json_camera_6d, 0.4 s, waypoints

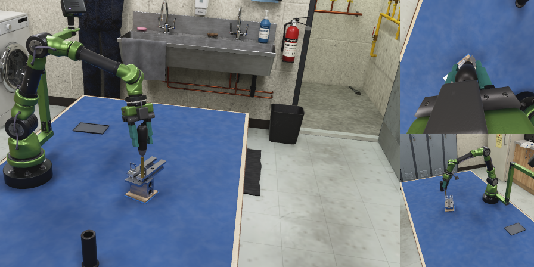R -192 27 1325, 12 98 17, -82 20 -53, 40. Camera 832, 6 -90 -42
{"arm": {"position": [-0.192, 0.027, 1.325], "rotation": [0.556, 0.076, -0.828, -0.822, 0.196, -0.535], "gripper": 0.040}}

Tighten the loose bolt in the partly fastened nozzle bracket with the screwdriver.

{"arm": {"position": [-0.193, 0.030, 1.326], "rotation": [0.557, 0.082, -0.827, -0.823, 0.192, -0.535], "gripper": 0.000}}
